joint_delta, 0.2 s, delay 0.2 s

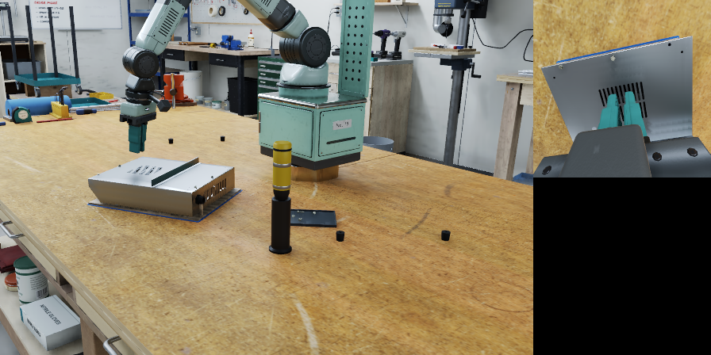R joints 7 46 -3 102 -8 27 58, 499 -136 887, 6 -11 -99, -87 -49 0, 10. Camera 1094 1133 1217, -61 -74 -29, -77 63 1

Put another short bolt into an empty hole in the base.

R196472304657477373717500
